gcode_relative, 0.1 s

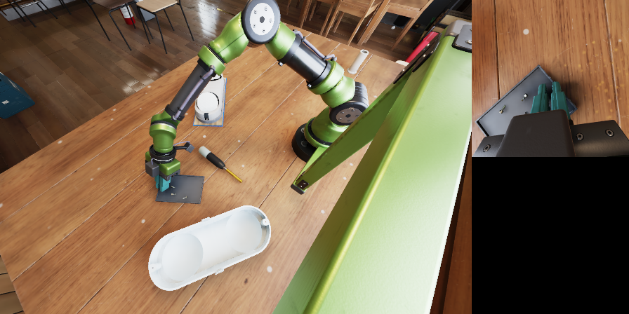R 315 481 20, -4 49 -87, 100 9 0, 9. Camera 21 451 527, 30 -36 -88, -77 -64 0

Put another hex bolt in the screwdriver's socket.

G91 G1 X-0.7 Y-0.5 Z-0.6 A0.0 B0.0 C0.0 S6.3
